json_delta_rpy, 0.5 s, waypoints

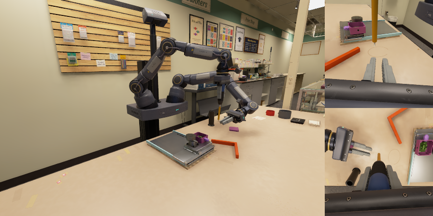R 526 89 1014, -1 -1 -100, 10 -100 1, 32. L 524 133 841, -34 -88 -33, -93 36 -1, 13. Base. Camera 997 -693 1163, -78 58 -24, 60 80 -4

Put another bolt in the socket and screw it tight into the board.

{"right": {"position": {"x": 14.3, "y": -79.5, "z": 4.9}, "rotation": {"roll": -0.1, "pitch": -0.3, "yaw": 0.6}, "grip": 0.20}, "left": {"position": {"x": 1.9, "y": 40.7, "z": -12.8}, "rotation": {"roll": 22.0, "pitch": -8.6, "yaw": -15.1}}, "base": {"forward": -0.1, "left": 0.1, "turn_left": 0.0}}
